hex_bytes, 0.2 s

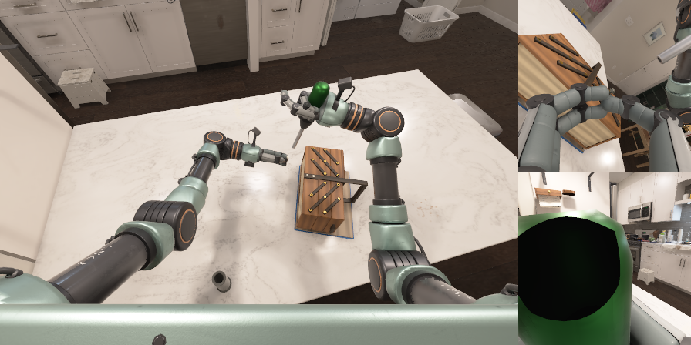R 55 335 440, -95 -14 28, 29 -2 96, 0, tips 0 6 137, 12 -31 60, -12 -31 62. L 90 575 430, 98 16 -13, 3 -73 -68, 0, tips 0 5 128, 12 -4 130, -12 -4 129. Base. Head 0 56. Camera 785, 0 83 56, 100 0 0

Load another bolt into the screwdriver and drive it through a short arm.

7567E97FE81C8097DBFFF80080080080080080080080080080D811806800800800FFF800800800800800800800800800800800800800800
